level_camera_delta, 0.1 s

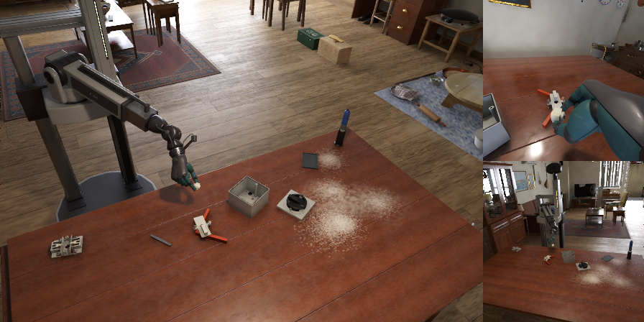R -155 1030 1019, 54 83 -14, -17 -5 -98, 4, tips 15 31 122, 16 67 123, 7 32 70, -8 28 64, -17 31 56. Base. Camera 1919, 2 66 75, 100 -3 0

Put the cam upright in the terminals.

R469503483500490516496t501511496i502489498m500500500r500500499l501500501 B500500500
